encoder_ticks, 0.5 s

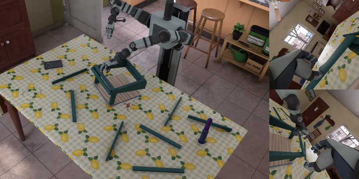R joints 133 65 82 120 59 1 -53, 504 -202 332, 30 15 -94, 85 40 34, 41, tips 12 12 104, 20 66 105, 5 66 105, -8 34 56. L joints 117 -4 42 63 21 10 -30, 717 -42 208, 42 -10 -90, -84 33 -43, 30, tips 12 -18 105, 19 -61 106, 5 -61 105, -8 -34 54. Torso joints 655. Base. Camera 1761 1027 1449, -58 -44 -69, -65 76 7
3557,2783,2977,3409,2719,2057,1451,41,12,12,104,20,66,105,5,66,105,-8,34,56,3374,2006,2530,2765,2291,2159,1706,30,12,-18,105,19,-61,106,5,-61,105,-8,-34,54,655,0,0,2048

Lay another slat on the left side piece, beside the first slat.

3558,2783,2977,3409,2719,2057,1451,41,12,13,104,20,65,105,5,66,105,-8,34,56,3383,2005,2533,2762,2296,2149,1707,30,13,-19,105,19,-60,106,5,-61,105,-8,-34,55,655,0,0,2048
